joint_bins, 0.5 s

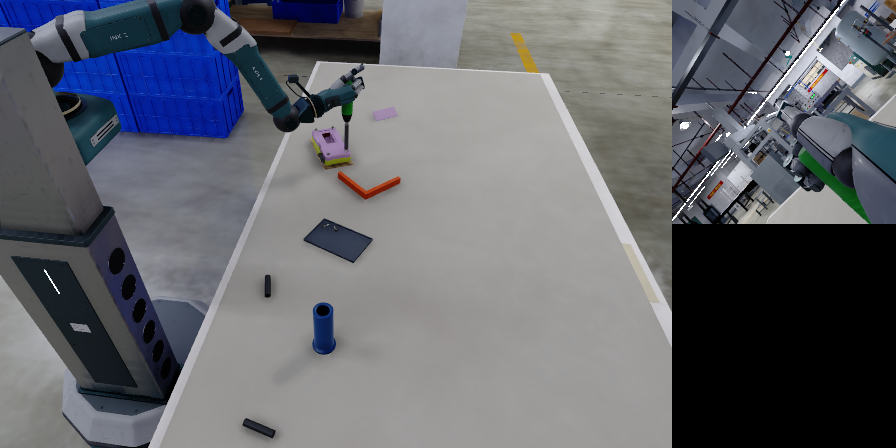R joints 58 74 80 -76 88, 487 -621 1013, 93 -35 15, -37 -92 15, 0, tips 67 94 79, 22 43 77, 5 41 74. Torso joints 710. Base. Camera -753 -731 1551, 74 10 -66, 13 -99 0

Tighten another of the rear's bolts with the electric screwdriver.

128 130 127 128 128 0 128 128 128 128 128 128 128 128 128 128 128 128 128
